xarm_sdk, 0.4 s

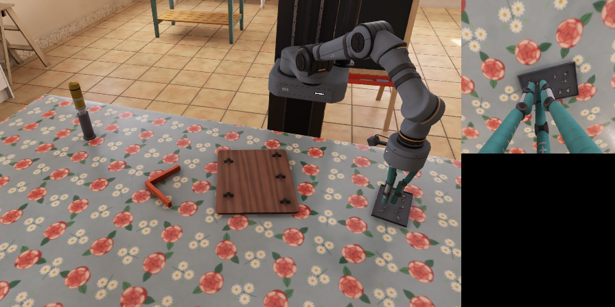R 561 362 45, 0 -1 -100, -96 -29 0, 14. Base. Camera 1396 161 766, -76 -25 -60, -31 95 -1
arm.set_servo_cartesian([560.7, 362.2, 45.1, -179.9, -0.6, -72.8])
arm.set_gripper_position(96)
base.move(0.0, 0.0, 0.0)

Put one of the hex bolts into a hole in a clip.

arm.set_servo_cartesian([555.4, 361.6, 17.0, -179.6, 0.1, -72.3])
base.move(0.0, 0.1, 0.0)
